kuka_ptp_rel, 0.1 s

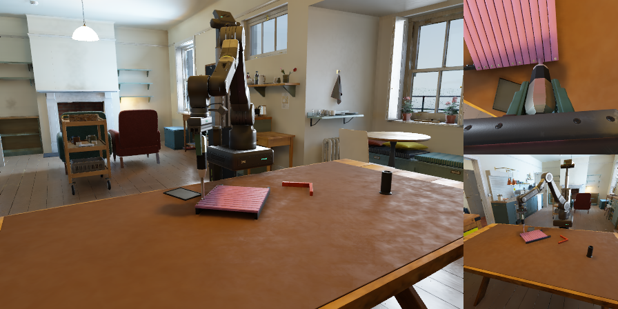R joints 42 46 69 0 65 -83, 452 -435 218, 0 0 -100, 67 -75 0, 33. Torso joints 490. Base. Camera 1463 -921 415, -84 51 -19, 52 85 -1

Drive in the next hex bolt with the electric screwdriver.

PTP_REL {A1 0.03, A2 0.08, A3 -0.05, A4 0.00, A5 -0.02, A6 -0.03}
GRIP(0.3)
